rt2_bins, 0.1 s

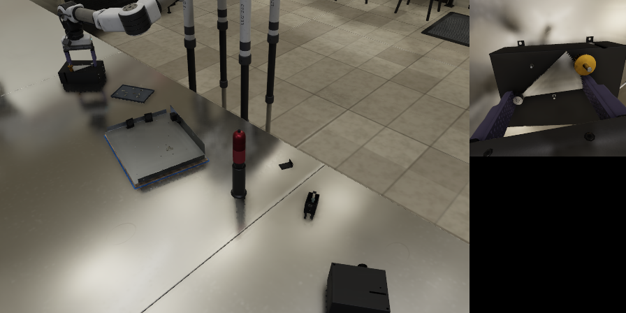R 598 -351 66, 0 0 -100, 67 -74 0, 88. Base. Camera 1540 1041 856, -64 -42 -64, -55 84 0

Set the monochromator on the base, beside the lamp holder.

0 128 128 131 128 128 128 74 128 128 128
